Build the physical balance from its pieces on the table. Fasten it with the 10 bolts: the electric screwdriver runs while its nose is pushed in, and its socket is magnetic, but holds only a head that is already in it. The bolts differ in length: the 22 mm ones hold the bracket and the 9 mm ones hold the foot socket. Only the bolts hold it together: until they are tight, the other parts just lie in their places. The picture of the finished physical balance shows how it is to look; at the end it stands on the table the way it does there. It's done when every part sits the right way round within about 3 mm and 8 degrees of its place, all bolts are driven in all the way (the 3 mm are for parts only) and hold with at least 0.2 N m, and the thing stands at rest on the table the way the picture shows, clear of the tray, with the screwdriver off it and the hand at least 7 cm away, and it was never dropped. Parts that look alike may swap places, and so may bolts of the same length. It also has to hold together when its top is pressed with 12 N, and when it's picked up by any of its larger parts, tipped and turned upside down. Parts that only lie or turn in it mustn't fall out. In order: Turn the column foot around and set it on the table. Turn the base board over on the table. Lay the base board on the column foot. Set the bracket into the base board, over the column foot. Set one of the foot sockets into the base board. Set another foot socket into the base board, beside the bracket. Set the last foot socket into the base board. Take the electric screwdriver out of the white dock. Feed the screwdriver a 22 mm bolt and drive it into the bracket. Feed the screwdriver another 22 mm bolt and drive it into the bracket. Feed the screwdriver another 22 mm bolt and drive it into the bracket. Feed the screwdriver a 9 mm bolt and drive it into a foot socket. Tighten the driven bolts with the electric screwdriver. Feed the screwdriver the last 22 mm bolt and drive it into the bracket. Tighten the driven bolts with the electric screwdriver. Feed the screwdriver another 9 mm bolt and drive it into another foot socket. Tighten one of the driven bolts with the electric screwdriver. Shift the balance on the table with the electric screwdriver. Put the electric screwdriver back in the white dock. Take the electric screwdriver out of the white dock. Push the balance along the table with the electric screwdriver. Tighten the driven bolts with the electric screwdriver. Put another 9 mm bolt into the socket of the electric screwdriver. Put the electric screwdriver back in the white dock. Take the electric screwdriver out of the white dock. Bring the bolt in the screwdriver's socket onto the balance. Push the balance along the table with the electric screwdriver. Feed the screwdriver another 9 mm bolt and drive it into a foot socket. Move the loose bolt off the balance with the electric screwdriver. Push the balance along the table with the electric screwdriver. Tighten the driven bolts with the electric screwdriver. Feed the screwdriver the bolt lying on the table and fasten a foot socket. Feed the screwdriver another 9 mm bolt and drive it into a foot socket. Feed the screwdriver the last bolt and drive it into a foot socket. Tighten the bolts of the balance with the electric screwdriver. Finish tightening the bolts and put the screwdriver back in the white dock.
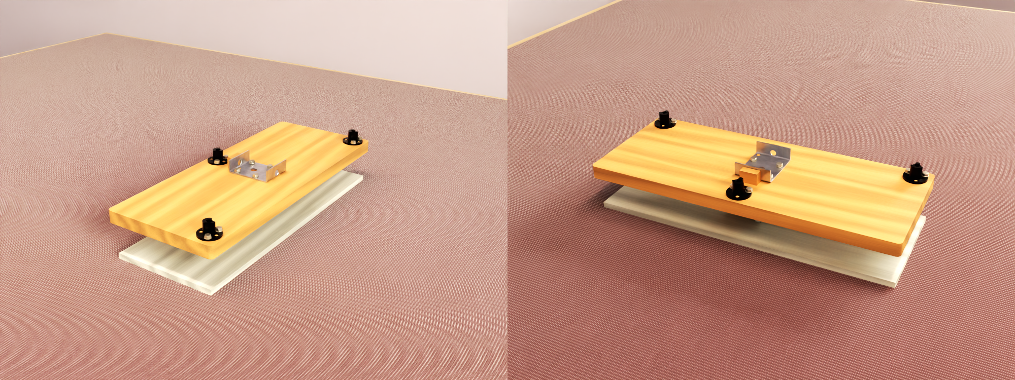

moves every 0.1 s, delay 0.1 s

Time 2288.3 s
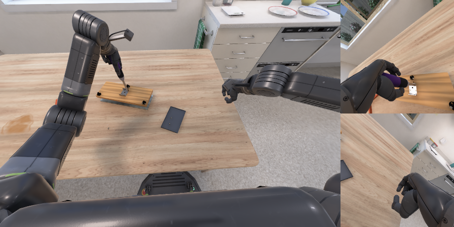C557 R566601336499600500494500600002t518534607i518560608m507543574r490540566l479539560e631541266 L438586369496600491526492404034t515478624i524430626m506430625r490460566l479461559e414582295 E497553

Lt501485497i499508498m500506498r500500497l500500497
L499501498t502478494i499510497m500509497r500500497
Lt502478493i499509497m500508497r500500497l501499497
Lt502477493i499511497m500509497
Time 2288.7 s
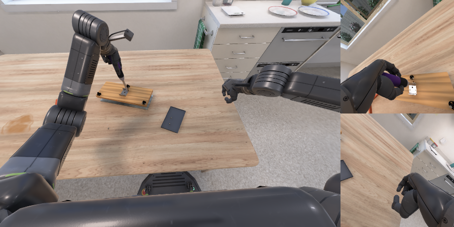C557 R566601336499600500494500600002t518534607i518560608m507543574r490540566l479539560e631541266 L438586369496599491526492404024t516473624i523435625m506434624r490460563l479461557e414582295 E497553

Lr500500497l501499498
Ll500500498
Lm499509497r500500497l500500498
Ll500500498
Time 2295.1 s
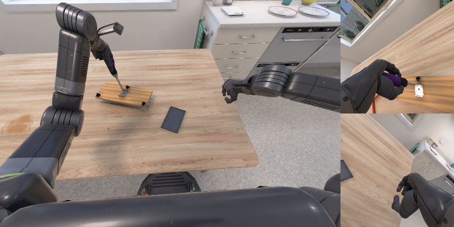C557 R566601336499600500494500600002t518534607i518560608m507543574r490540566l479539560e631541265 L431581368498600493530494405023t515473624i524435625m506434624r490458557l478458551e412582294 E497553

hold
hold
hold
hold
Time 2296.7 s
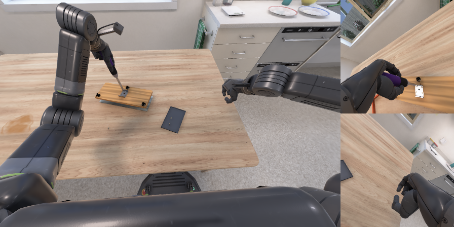C557 R566601336499600500494500600002t518534607i518560608m507543574r490540566l479539560e631541265 L431581368498600493530494405023t516473624i524435625m507434624r490458557l478458551e412582294 E497553

L499498495
L498498492
L498498491
L498498492
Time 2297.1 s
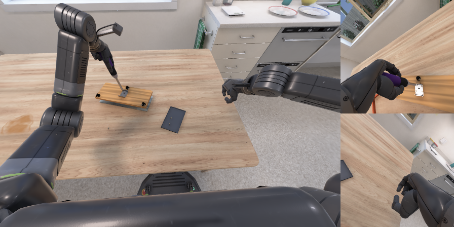C557 R566601336499600500494500600002t518534607i518560608m507543574r490540566l479539560e631541265 L430581367498600493531494405023t516473624i524435625m507434624r490458557l478458551e412582294 E497553

hold
hold
hold
hold
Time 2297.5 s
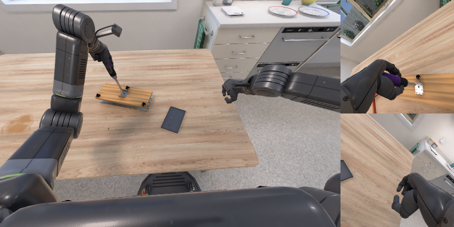C557 R566601336499600500494500600002t518534607i518560608m507543574r490540566l479539560e631541266 L430581365498600493530494405023t516473624i524435625m507434624r490458557l478458551e411583293 E497553

hold
hold
L499498498
hold
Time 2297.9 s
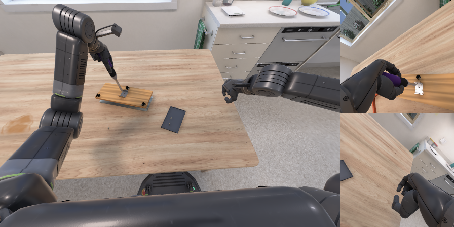C557 R566601336499600500494500600002t518534607i518560608m507543574r490540566l479539560e631541265 L430581365498600493530494405023t516473624i524435625m507434624r490458557l478458551e411583293 E497553

hold
hold
hold
hold
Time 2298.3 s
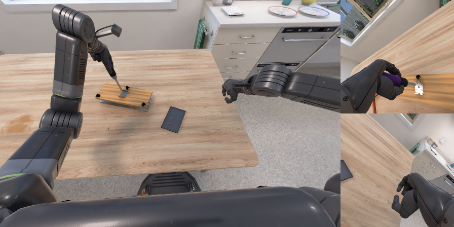C557 R566601336499600500494500600002t518534607i518560608m507543574r490540566l479539560e631541265 L430581365498600493530494405023t516473624i524435625m507434624r490458557l478458551e411583293 E497553

hold
hold
hold
hold
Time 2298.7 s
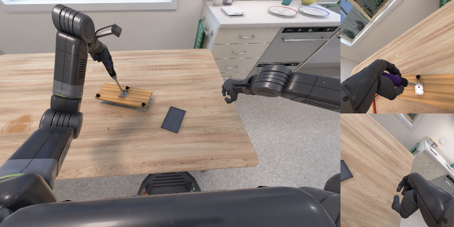C557 R566601336499600500494500600002t518534607i518560608m507543574r490540566l479539560e631541265 L430581365498600493530494405023t516473624i524435625m507434624r490458557l478458551e411583293 E497553

hold
L499500497
L498503496m499509496
L498505497
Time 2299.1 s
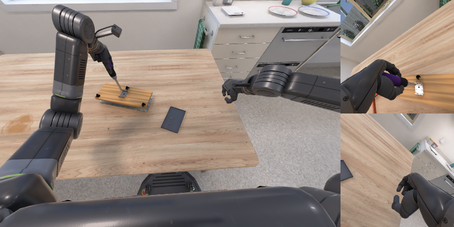C557 R566601336499600500494500600002t518534607i518560608m507543574r490540566l479539560e631541265 L430582365498600493530494405023t516473624i524435625m507434624r490458557l478458551e411583293 E497553

L499506499
L500505500
L500503500
L500501500
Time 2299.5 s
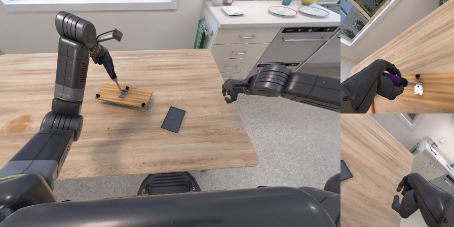C557 R566601336499600500494500600002t518534607i518560608m507543574r490540566l479539560e631541266 L430585365498600493530494405023t516473624i524435625m506434624r490458557l478458551e411585291 E497553

L500501499
hold
Lt502477493
hold
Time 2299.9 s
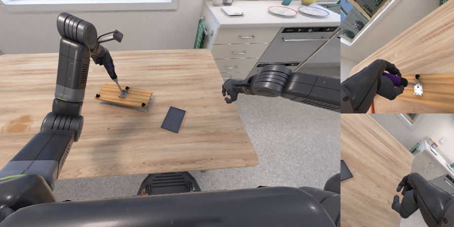C557 R566601336499600500494500600002t518534607i518560608m507543574r490540566l479539560e631541266 L430585365498600493530494405023t516473624i524435625m506434624r490458557l478458551e411586291 E497553

hold
hold
L499502499t503471489i497514495m500512495
L499506499t503470488i497515495
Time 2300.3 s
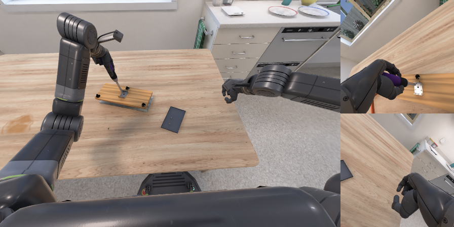C557 R566601336499600500494500600002t518534607i518560608m507543574r490540566l479539560e631541266 L430585365498600493530494405023t516473624i524435625m506434624r490458557l478458551e411586291 E497553

L499509498m499513495
L499510498
L499509499t503470488
hold
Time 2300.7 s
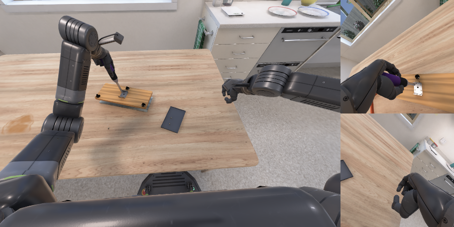C558 R564606335499600500493500600002t518534607i518560608m507543574r490540566l479539560e629546265 L428591363498600494531495405022t516472624i523435625m506434624r490458556l478458551e409592288 E497553

L498507499
hold
Lt498471488
Lt494471489i499517494m501510495
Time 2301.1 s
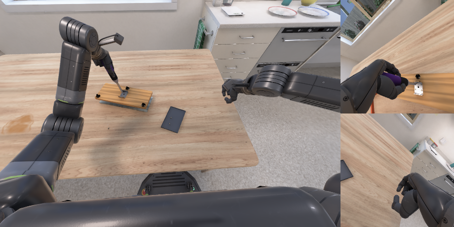C558 R564606335499600500493500600002t518534607i518560608m507543574r490540566l479539560e629546265 L427592363497600494532495405021t522472623i522434625m505436624r490457556l478458551e409592288 E497553

Lt494471489
L500508499
L500509499t494471488
L500509498
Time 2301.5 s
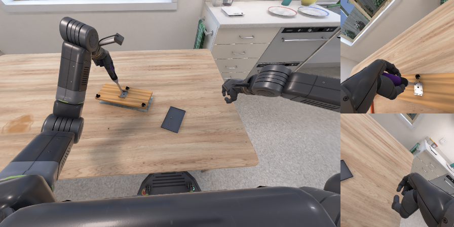C558 R564606335499600500493500600002t518534607i518560608m507543574r490540566l479539560e629546265 L427592363497600494532495405022t520472624i523435625m505436624r490457556l478458551e409592288 E497553

Lt494471488
L500510499i498516495
hold
Lt494471489
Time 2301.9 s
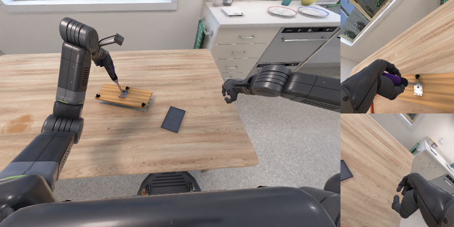C558 R564606335499600500493500600002t518534607i518560608m507543574r490540566l479539560e629546265 L427592363497600495531496405022t519472624i523435625m505436624r490457556l478458551e409592288 E497553

Lt500470488i499515495
Lm500512495
hold
hold
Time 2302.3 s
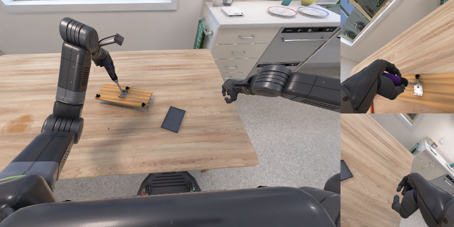C558 R564606335499600500493500600002t518534607i518560608m507543574r490540566l479539560e629546265 L427592363497600495531496405022t520472623i524435625m505436624r490457556l478458551e409592288 E497553

L500510499
L499509499t499472489i498514495m500511495e504507497
L499506499t498473490i498513496m501510496
L500502499t498475491i498512496
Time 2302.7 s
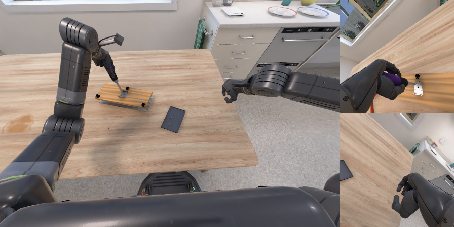C558 R564606335499600500493500600002t518534607i518560608m507543574r490540566l479539560e629546265 L427592363498600495531496405021t520472623i524435625m505436624r490457556l478458551e409592288 E497553

L500499499t498476492m501509497
L500498499
L500499499t498477492i498512496
hold
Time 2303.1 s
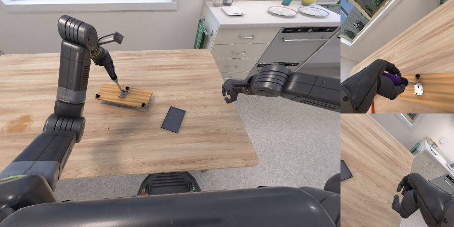C557 R566601336499600500494500600002t518534607i518560608m507543574r490540566l479539560e631541266 L430586365497600494531495405022t520472624i524435625m506435624r490457556l478458551e411587291 E497553

Li498511497
Lt498478493
hold
hold
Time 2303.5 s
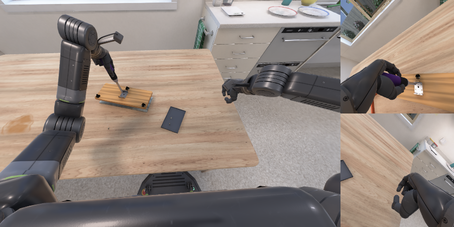C557 R566601337499600500494500600002t518534607i518560608m507543574r490540566l479539560e631541266 L430586365497600493531495405022t520472624i524434625m506435624r490457556l478458551e412587291 E497553

hold
hold
hold
hold
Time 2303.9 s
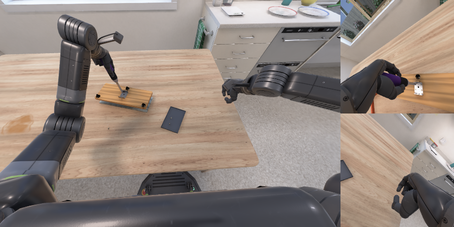C557 R566601337499600500494500600002t518534607i518560608m507543574r490540566l479539560e631541266 L430586365498600493531494405022t520472624i524435625m506435624r490457556l478458551e411587291 E497553

hold
hold
hold
hold
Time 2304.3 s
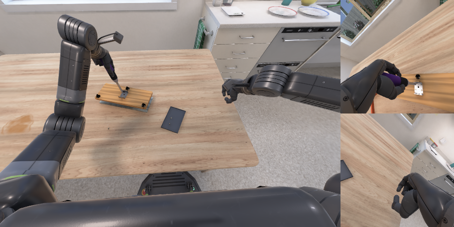C557 R566601337499600500494500600002t518534607i518560608m507543574r490540566l479539560e631541266 L430586365498600493531494405022t520472624i524435625m506435624r490457556l478458551e412587291 E497553

hold
hold
Lt499484496i499508498m500506498
Lt499495499i500502499m500502499
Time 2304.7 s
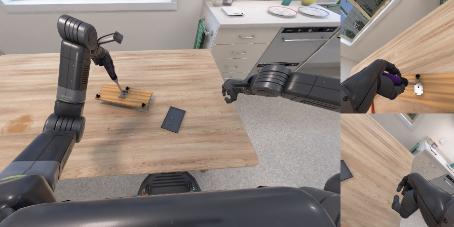C557 R566601337499600500494500600002t518534607i518560608m507543574r490540566l479539560e631541266 L430586365498600493531494405022t520472624i524435625m506435624r490457556l478458551e412587291 E497553

L500500499t500501500i500499500m500499500
L500498499498500501500t500501500i500499500m500498500
L501497499497500501500t500502500i500498500m500498500
L501497500t499502500i500498500m500498500
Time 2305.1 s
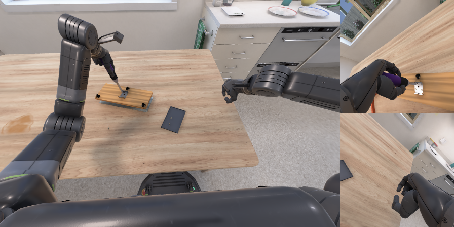C557 R566601337499600500494500600002t518534607i518560608m507543574r490540566l479539560e631541266 L430586365497600491531493405027t521475624i525432625m506433624r490457556l478458551e412586292 E497553

L500497500t499502500i499498500m500498500
L499499500
hold
L499500499
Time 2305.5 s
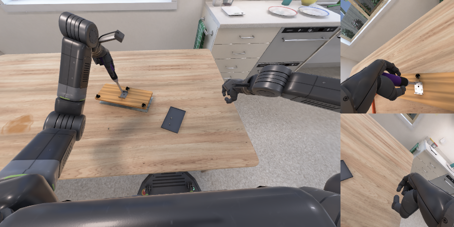C557 R566601336499600500494500600002t518534607i518560608m507543574r490540566l479539560e631541266 L430586365497600491531492405031t520477624i524430625m506431624r490457556l478458551e412586292 E497553

L500501499
Lt500500499r500499500
hold
hold
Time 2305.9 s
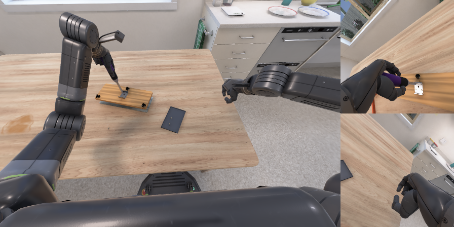C557 R566601336499600500494500600002t518534607i518560608m507543574r490540566l479539560e631541266 L430586365497600491531492405031t520477623i524430625m506431624r490457556l478458551e412586292 E497553

hold
Lr500500499
hold
hold
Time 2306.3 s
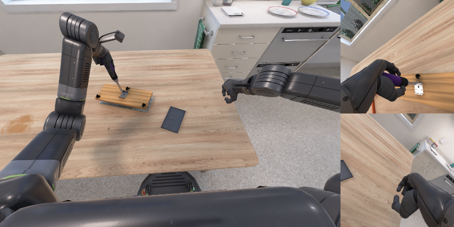C557 R566601337499600500494500600002t518534607i518560608m507543574r490540566l479539560e631541266 L430586365497600491531492405031t520477623i524430625m506431624r490456556l478458551e412586292 E497553

Lt500500501
hold
Lt495500501i500501500m501500501r500503510l501503508
L499501498t495496500i500503500m501502500r500503508l501502507
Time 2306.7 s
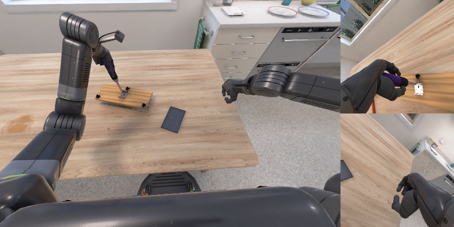C557 R566601337499600500494500600002t518534607i518560608m507543574r490540566l479539560e631541266 L430586365497600491531492405031t520477624i524430625m506431624r490457556l478458551e412586292 E497553

Lt497489498i499506499m500505499r500501504l501501503
L499501498t500482495i499509498m499508497r500500497l500499498
L500501498t501480494i499510497m499509497
Lm500508497r500500497l500500498
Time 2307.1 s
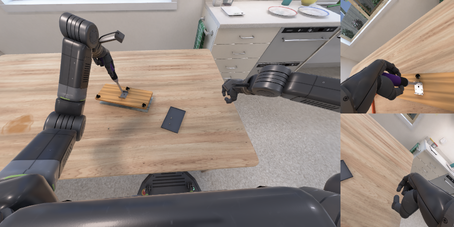C557 R566601337499600500494500600002t518534607i518560608m507543574r490540566l479539560e631541266 L430586365497600491531492405024t516473623i524433625m506434624r490459561l479460555e412586292 E497553

L499501498t501478494i498513497m500510497r500499497l500499498
Ll500499498
Lt501479493r500499497l500499498
Lt501478493m500510496l500499498
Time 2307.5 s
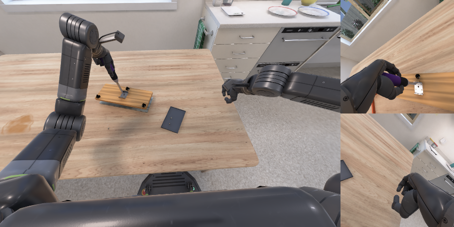C557 R566601337499600500494500600002t518534607i518560608m507543574r490540566l479539560e631541266 L430586365497600491531492405023t516473624i524434625m506435624r490458559l478459553e412586292 E497553

Lr500499498
hold
hold
Lr500499499
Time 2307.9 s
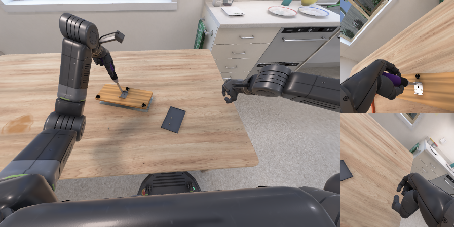C557 R566601337499600500494500600002t518534607i518560608m507543574r490540566l479539560e631541266 L430586365497600491531493405023t516473624i524434625m506435624r490458557l478458551e412586292 E497553

hold
Le509506501
hold
L497501499499500498500
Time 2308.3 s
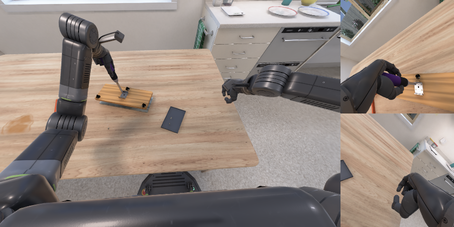C557 R566601336499600500494500600002t518534607i518560608m507543574r490540566l479539560e631541266 L430586365497600491531492405023t516473624i524434625m506435624r490457557l478458551e413587292 E497553

L493500500499500496500
L488500501498500493500
L485500502497500491500
L484501502497501490500
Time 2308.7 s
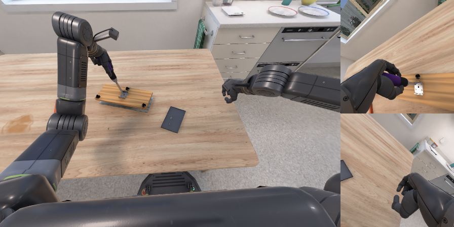C557 R566601336499600500494500600002t518534607i518560608m507543574r490540566l479539560e631541266 L427586365504599489530488405023t516473624i524434625m506435624r490457557l478458551e414587292 E497553

L484501502498501489500
L484502502498500489500
L484503502497500490500
L484503502497500490500
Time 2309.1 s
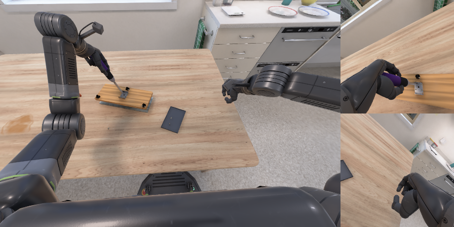C557 R566601336499600500494500600002t518534607i518560608m507543574r490540566l479539560e631541266 L422587366519597486527481406023t516473624i524434625m506435624r489457556l478458551e412586292 E497553

L484503502498500490500
L485503502498500490500
L486502502498500491500
L490499501499500494500
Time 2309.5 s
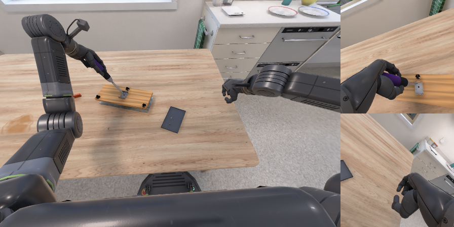C557 R566601336499600500494500600002t518534607i518560608m507543574r490540566l479539560e631541266 L417588368532593482524474406023t516473624i524434625m506435624r489457556l478458551e410585291 E497553

L493495500
L497488500500500500500i498512496
L498483500
L499483499
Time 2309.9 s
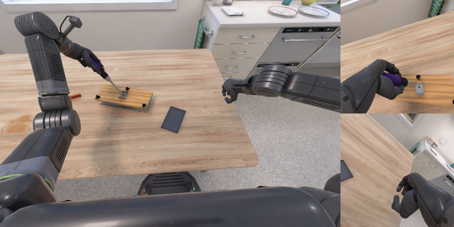C557 R566601336499600500494500600002t518534607i518560608m507543574r490540566l479539560e631541265 L415585368536591481523472407023t516473624i523434625m506435624r489457556l478458551e409581292 E497553

L499485499
L499490499m500509497
hold
hold
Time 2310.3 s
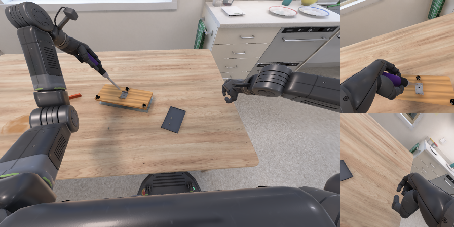C557 R566601336499600500494500600002t518534607i518560608m507543574r490540566l479539560e631541265 L414582368536592481523472407023t516473624i523434625m506435625r489457556l478458551e409579294 E497553

L500498499
hold
hold
hold
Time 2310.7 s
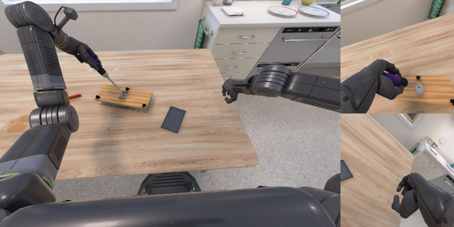C557 R566601336499600500494500600002t518534607i518560608m507543574r490540566l479539560e631541265 L414582368536592481523472407023t516473624i523434625m506435625r489457556l478458551e409579294 E497553

hold
hold
hold
hold
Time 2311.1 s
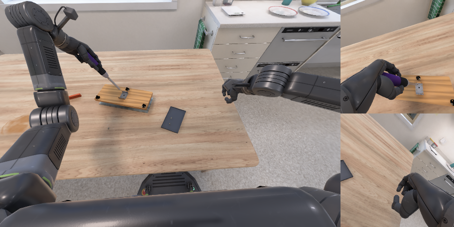C557 R566601336499600500494500600002t518534607i518560608m507543574r490540566l479539560e631541265 L414582368536592481523472407023t516473624i523434625m506435625r489457556l478458551e409579294 E497553

hold
hold
hold
hold
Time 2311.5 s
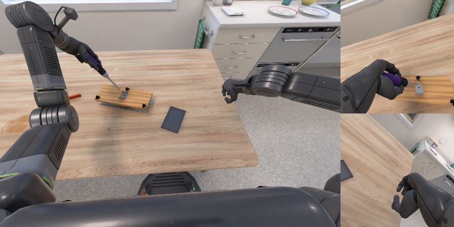C557 R566601336499600500494500600002t518534607i518560608m507543574r490540566l479539560e631541265 L414582368536592481523472407023t516473624i523434625m506435625r489457556l478458551e409579294 E497553

Lt500478493
hold
hold
Lt501478493
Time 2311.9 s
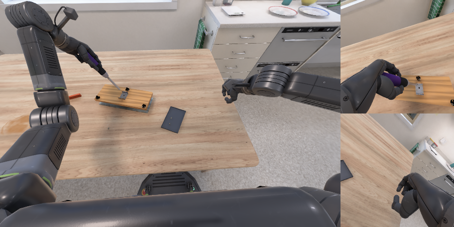C557 R566601336499600500494500600002t518534607i518560608m507543574r490540566l479539560e631541265 L414582368536592481523472407023t515473624i523434625m506435625r489456556l478458551e409579294 E497553

hold
hold
hold
hold
